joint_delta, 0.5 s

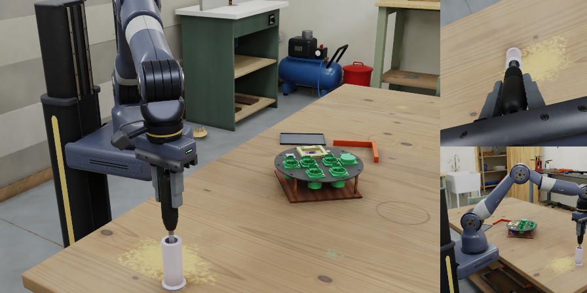R joints 53 51 50 1 79 -128, 417 -469 195, 0 1 -100, -97 26 0, 31. Torso joints 467. Base. Camera 859 -1240 652, -37 85 -38, 92 39 -2

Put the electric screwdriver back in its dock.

R501504511500485499469 B500500500
